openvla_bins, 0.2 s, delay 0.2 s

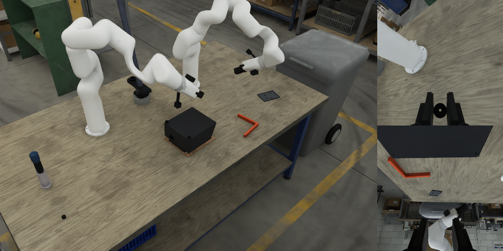R 41 -159 1591, 56 20 80, -66 -48 58, 30. L 306 -335 2000, -77 19 61, 64 10 76, 16. Camera 1172, 1 -76 -65

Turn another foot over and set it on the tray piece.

128 128 128 128 128 128 73 113 140 100 116 118 140 30
